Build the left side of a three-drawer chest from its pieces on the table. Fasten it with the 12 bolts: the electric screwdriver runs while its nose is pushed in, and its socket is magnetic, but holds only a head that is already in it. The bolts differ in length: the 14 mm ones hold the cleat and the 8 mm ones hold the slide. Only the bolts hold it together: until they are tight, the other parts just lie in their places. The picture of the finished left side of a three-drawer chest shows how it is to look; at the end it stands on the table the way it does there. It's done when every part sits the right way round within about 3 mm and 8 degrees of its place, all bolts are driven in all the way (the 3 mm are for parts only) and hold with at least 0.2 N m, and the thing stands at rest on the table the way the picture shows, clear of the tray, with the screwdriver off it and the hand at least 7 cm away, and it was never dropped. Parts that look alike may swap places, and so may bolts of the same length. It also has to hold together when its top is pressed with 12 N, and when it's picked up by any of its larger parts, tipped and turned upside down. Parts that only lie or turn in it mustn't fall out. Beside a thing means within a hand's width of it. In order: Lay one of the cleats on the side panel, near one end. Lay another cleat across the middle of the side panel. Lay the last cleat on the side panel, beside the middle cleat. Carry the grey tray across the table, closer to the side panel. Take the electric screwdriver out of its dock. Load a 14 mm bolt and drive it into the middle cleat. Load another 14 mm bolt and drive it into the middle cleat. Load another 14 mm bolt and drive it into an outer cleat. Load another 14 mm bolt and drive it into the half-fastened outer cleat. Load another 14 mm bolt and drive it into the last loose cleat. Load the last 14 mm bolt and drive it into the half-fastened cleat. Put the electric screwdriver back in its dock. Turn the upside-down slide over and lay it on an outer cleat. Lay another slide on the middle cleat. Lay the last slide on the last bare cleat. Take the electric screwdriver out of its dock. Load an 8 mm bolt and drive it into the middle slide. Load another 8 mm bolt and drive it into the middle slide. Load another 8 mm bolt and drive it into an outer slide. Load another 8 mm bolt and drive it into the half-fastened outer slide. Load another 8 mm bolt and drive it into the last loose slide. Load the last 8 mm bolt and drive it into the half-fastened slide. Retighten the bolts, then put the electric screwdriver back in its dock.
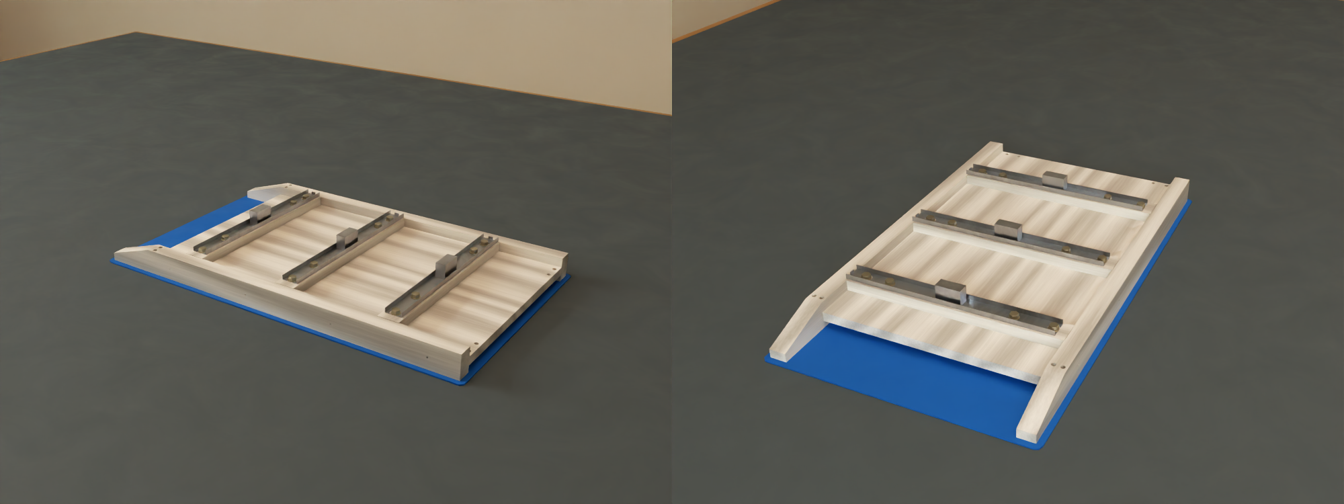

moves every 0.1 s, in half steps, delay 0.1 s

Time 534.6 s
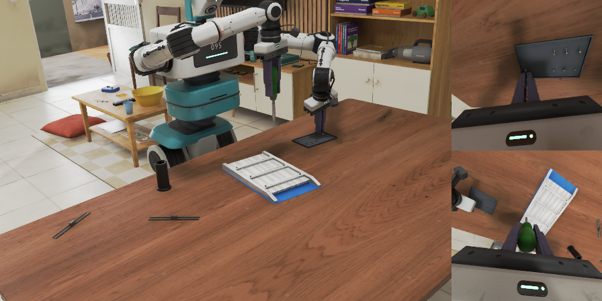C524 R534624641498600499442498419034e466570610 L581683704505592539416525452004e593607752

hold
hold
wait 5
L500502500497502503500
L500500500495502509500
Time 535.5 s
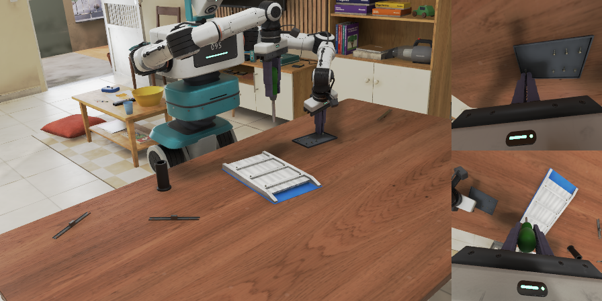C524 R534624641498600499442498419034e466570610 L581684704505592539416525452003e593607752

L500500500494500511500
L502502501495498509500
L502502501496500507500
L500502500496500507500
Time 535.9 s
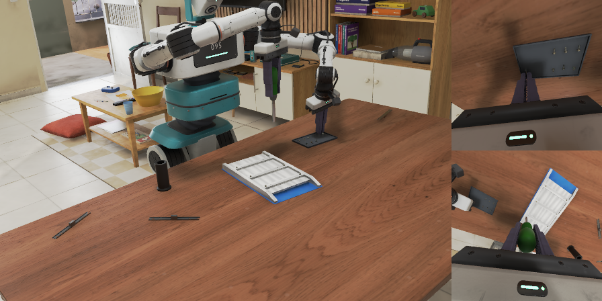C524 R534624641498600499442498419034e466570610 L582684704499594535414517451004e593607755

L500502500494500508500
L498504499492500509500
L498504499494500511500
L500502500495500509500
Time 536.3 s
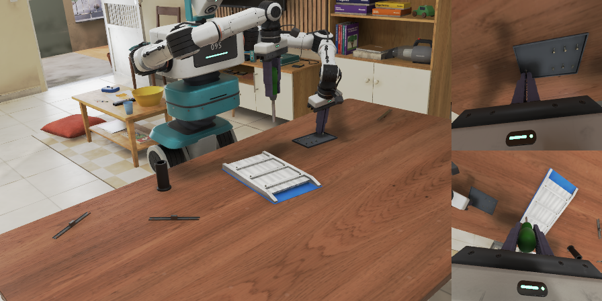C524 R534624641498600499442498419034e466570610 L581684704493595531413509451003e592606758

L498502499496500507500
hold
L498500496497500503500
L499500494
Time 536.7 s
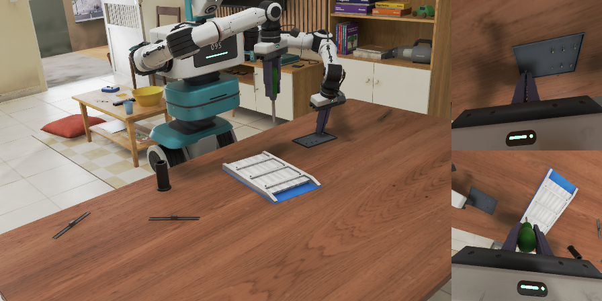C524 R534624641498600499442498419034e466570610 L581684704487595529413503451003e592606760

L504500493
L505500491
L504500493498500499500
L501500496494500498500
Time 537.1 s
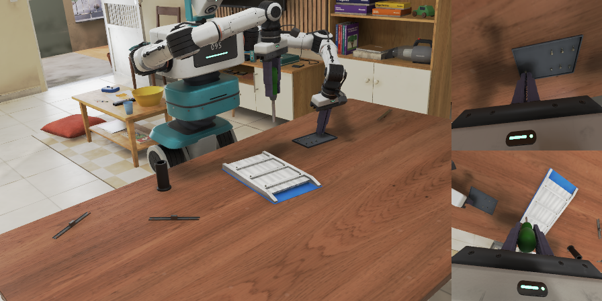C524 R534624641498600499442498419034e466570610 L582684703486595528413502451003e592607759

L501502498491500495500
L501502498486500491500
L501502498482500490500
L500502500480500489500
